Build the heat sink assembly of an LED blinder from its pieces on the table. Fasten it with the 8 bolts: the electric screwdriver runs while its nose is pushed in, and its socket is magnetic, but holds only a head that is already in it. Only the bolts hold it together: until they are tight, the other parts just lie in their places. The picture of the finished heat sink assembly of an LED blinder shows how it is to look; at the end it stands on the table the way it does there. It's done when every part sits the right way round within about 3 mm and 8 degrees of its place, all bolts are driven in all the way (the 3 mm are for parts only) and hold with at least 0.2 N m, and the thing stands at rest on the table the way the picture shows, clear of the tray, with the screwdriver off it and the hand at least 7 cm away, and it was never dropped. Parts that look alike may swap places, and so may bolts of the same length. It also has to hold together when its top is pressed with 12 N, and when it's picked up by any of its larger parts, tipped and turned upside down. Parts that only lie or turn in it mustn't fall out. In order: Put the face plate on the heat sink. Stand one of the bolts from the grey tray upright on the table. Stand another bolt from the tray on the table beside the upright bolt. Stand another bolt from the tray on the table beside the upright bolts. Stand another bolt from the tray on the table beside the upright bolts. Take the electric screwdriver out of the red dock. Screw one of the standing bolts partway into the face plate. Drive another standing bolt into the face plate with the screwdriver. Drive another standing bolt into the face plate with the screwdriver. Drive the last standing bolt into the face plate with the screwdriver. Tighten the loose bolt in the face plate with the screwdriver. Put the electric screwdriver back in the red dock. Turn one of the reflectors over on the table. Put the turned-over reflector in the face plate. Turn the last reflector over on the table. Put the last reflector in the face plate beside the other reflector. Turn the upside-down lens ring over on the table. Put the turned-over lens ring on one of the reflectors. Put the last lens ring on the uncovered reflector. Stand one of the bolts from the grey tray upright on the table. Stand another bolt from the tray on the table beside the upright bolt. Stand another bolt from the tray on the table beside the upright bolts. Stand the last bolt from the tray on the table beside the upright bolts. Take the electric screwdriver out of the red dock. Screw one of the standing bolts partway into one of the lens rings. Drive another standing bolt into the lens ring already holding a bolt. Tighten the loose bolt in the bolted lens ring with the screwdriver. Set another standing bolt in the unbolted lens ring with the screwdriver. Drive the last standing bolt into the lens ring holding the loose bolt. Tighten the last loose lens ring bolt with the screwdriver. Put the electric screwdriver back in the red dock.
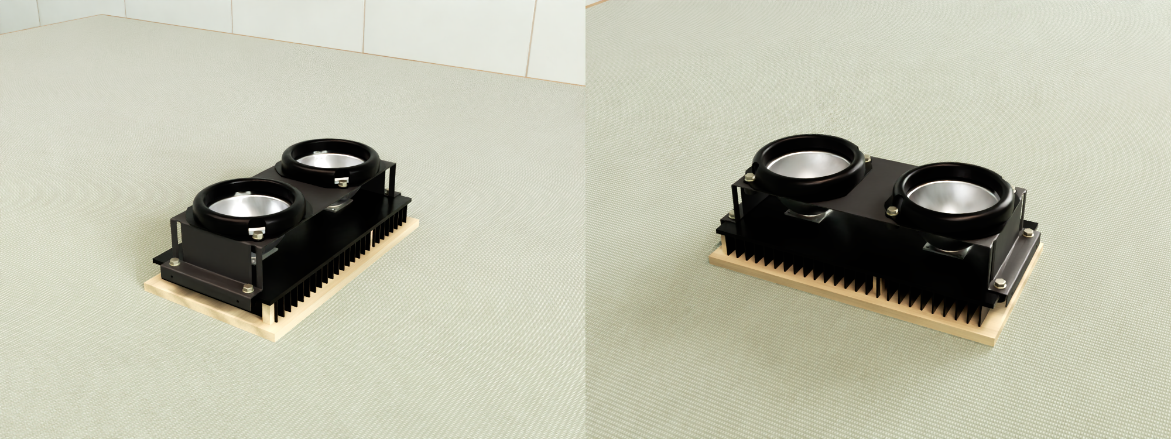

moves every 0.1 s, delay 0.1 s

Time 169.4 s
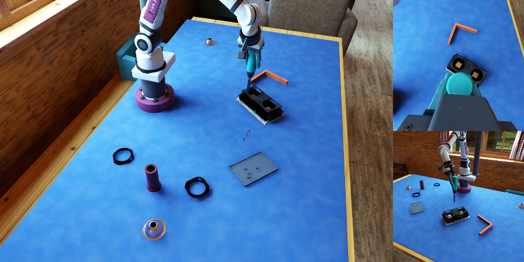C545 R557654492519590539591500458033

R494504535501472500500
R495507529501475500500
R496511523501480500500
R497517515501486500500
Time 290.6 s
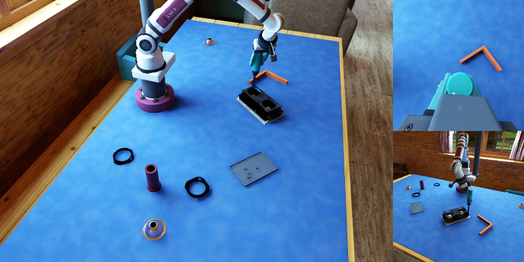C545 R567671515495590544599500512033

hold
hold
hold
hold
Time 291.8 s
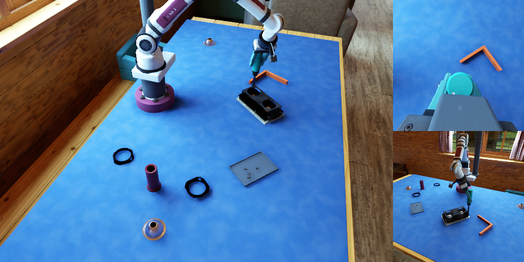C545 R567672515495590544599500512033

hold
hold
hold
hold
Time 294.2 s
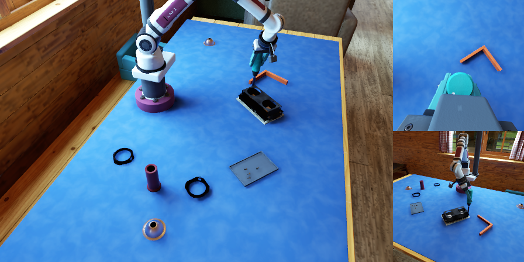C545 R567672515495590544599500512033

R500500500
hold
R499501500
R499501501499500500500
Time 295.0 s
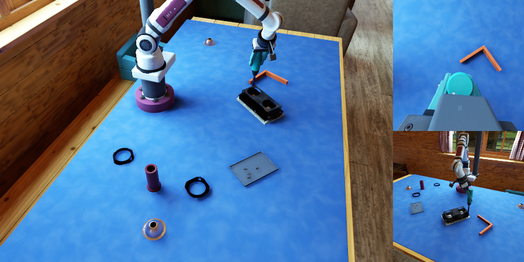C545 R566671516496590542599498512033

R496502506495500498500
R496502506495500497500
R496502507494500497500
R497501507495500497500
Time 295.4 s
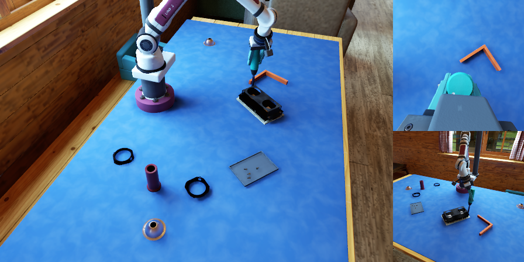C545 R565672518501594535599494512033

R496502507495500497500
R496502506495500497500
R495502507495499497500
R495503507494499497500
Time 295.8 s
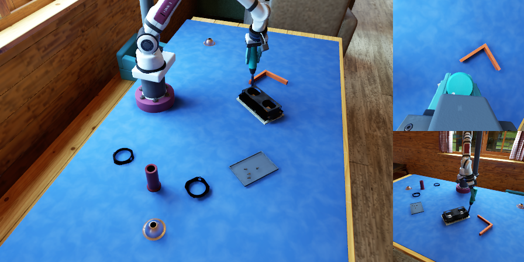C545 R563672521506596527599491513033

R495503507494500497500
R496503506495500497500
R496502506496500498500
R497502505497500498500
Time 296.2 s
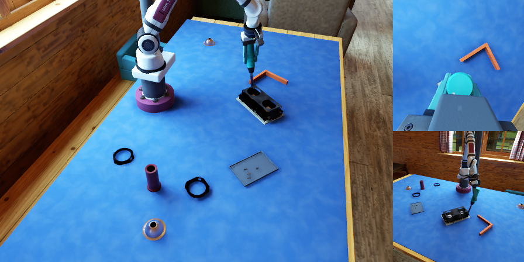C545 R562673524511598518598486514033

R498502505498500499500
R499502504498500499500
R499501502
R499501501
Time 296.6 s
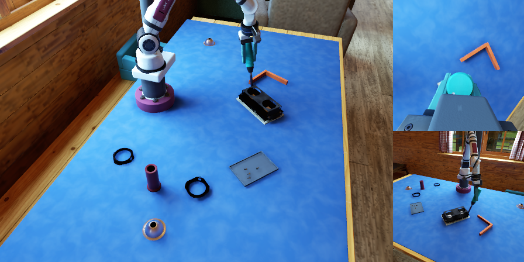C545 R561674525514598513598484514033

R499500501501500500500
hold
hold
R500499500
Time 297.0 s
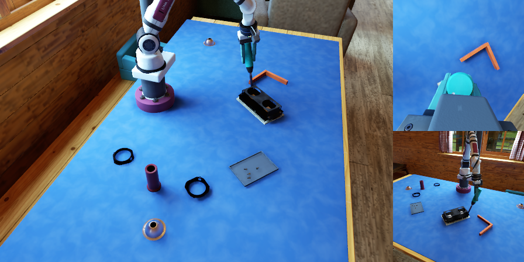C545 R561674525515598512598484515033

R499498501
R499497501
R499497501
R500497501
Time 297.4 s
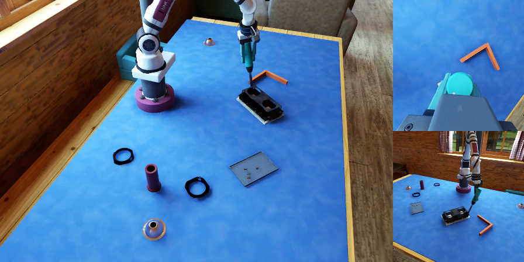C545 R561673526514598513598484514033

R500496502
R499496503
R499497504
R499498505
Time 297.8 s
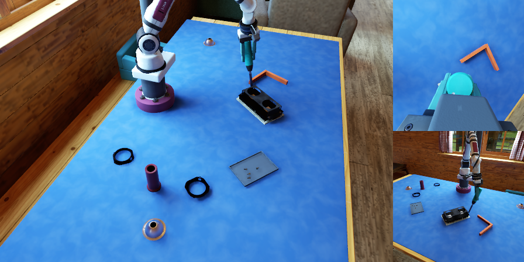C545 R560672527514598513598484514033

R499499504
hold
R500499500
hold
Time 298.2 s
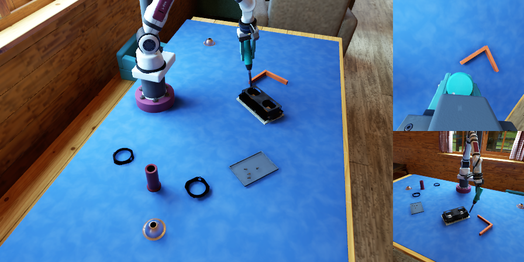C545 R560672528514598513598484514033

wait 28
R500497501
R499490501
R498484500500499501500
R497481497502499502500
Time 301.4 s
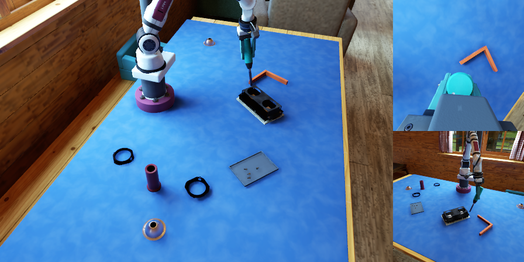C545 R560669528513598513598485515033

R497482491505499504500
R495486481509498506500
R493491472512496509500
R491492467515496510500
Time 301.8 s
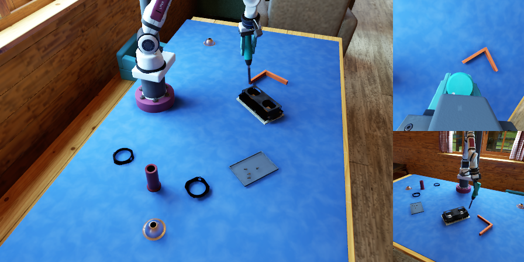C545 R557663521505596526598491517033

R490494467515496510500
R491499473512497508500
R494507481507498506500
R497515488503499503500
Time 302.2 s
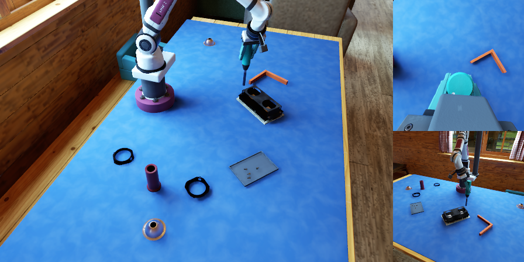C545 R554663510492590543598499520033

R500517493501499501500
R501513496
R501508498
hold
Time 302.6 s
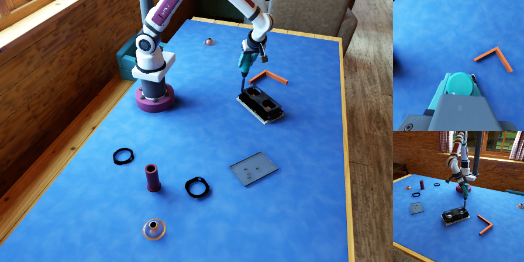C545 R554669508491590544598500521033

hold
hold
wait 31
R500501500
R500502499
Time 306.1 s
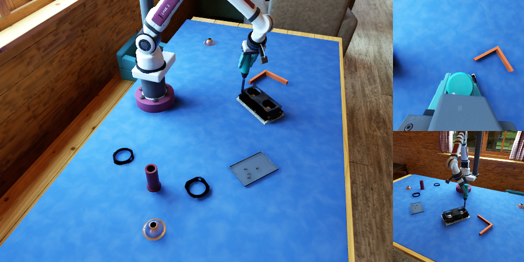C545 R554669508491590543598500521033

R500503499
R500503499
hold
R499501500
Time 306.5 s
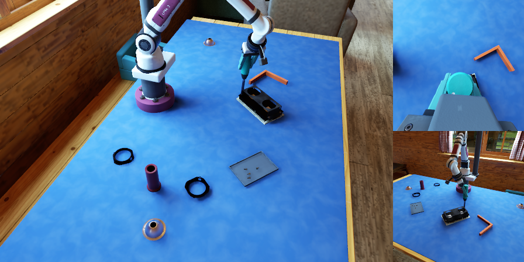C545 R554670508491590543598500521033

hold
R500499500
hold
hold
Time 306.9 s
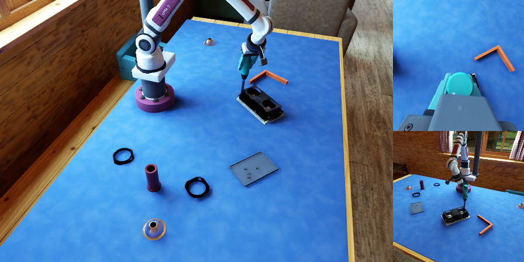C545 R554671508491590543598500521033

hold
hold
hold
hold
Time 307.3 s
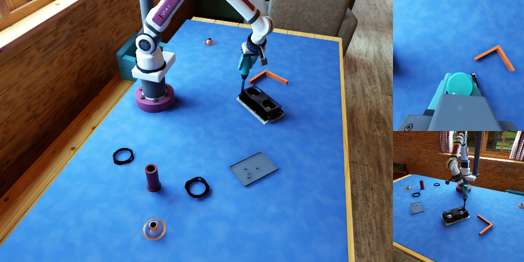C545 R554671508491590543598500521033

hold
hold
hold
hold
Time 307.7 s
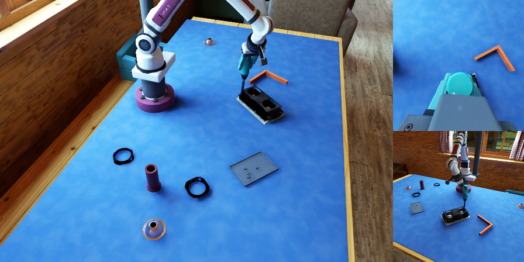C545 R554671508491590543598500521033

hold
hold
hold
hold
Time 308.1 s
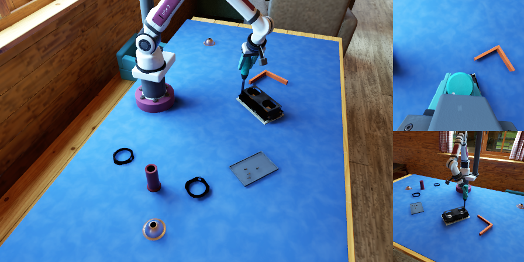C545 R554671508491590543598500521033

hold
hold
hold
hold
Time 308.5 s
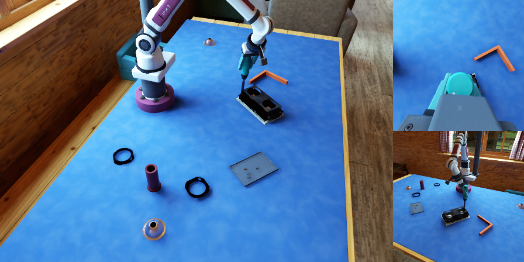C545 R554671508491590543598500521033

hold
hold
hold
R500500500
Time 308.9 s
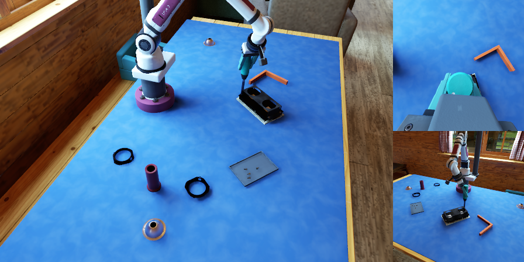C545 R554671508491590543598500521033

R500501500
R499502500
R499503500
R500503500
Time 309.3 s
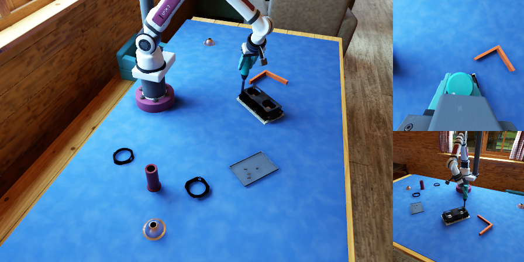C545 R554671508491590543598499521033

R500503500
R500503500
R500503500
hold
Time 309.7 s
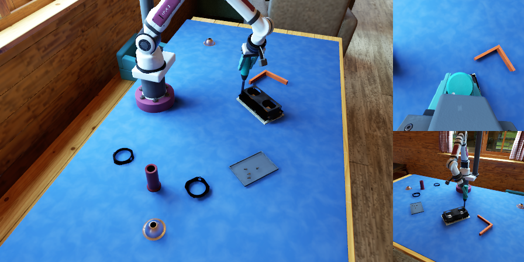C545 R554671507491590544598500521033

hold
R499503501
hold
hold
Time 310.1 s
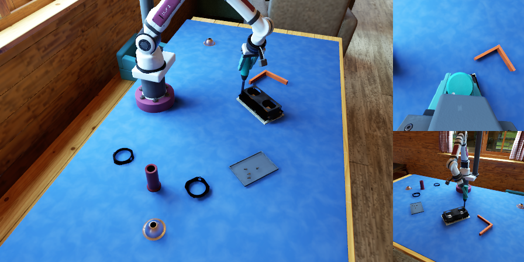C545 R554671508491590543598500521033

R500503500
hold
hold
hold
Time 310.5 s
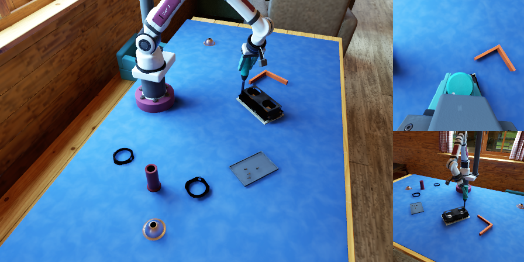C545 R554672508491590543598500521033

hold
hold
hold
R500503501
